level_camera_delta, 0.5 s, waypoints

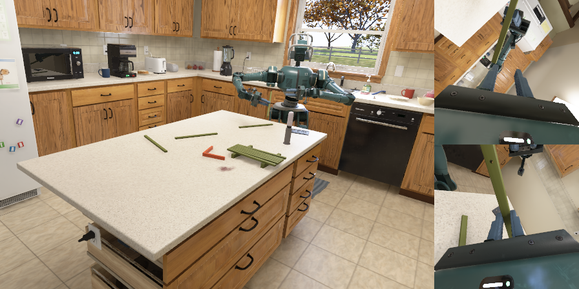R 417 449 2214, 96 28 -9, 20 -86 -47, 17. L 572 367 2284, -99 5 12, -11 -83 -55, 36. Base. Camera 630, 2 34 94, 100 -6 0

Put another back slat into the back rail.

R552484488514503476483 L470500506503500505500 B500500500
